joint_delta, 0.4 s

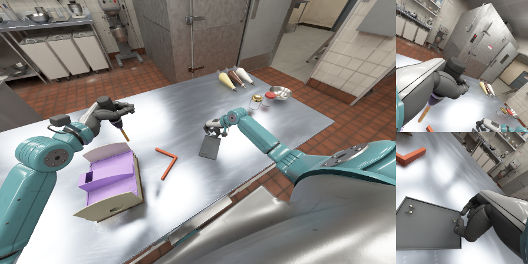R joints 16 35 -5 90 48 -62 -14, 502 -348 31, -2 7 -100, 96 30 0, 3, tips 17 34 107, 18 59 108, 6 44 74. L joints 45 23 -39 107 48 -38 77, 543 -27 334, 3 -97 -24, -100 -1 -5, 0, tips 15 -43 122, 21 -47 125, 5 -40 122. Torso joints 318. Base. Head -31 49. Camera 131 -40 611, 56 -34 -75, -52 -86 0

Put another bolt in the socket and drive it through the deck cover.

R475467509528398507610501t500500500i500500500m500500500 L502500500501498496501500t512470483i496534476m500507495 B500500500 E501500
